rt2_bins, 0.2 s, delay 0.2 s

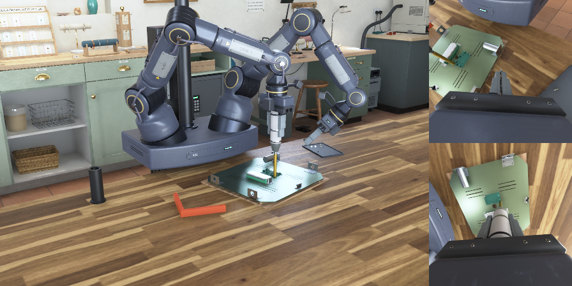R 406 94 176, 0 0 -100, 100 9 0, 35. L 348 290 93, -46 -52 -72, -56 80 -22, 2. Base. Camera 1546 -836 614, -81 50 -31, 53 85 -2

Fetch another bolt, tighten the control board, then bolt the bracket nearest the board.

0 128 128 128 128 128 128 255 141 110 131 117 146 144 255 128 128 128
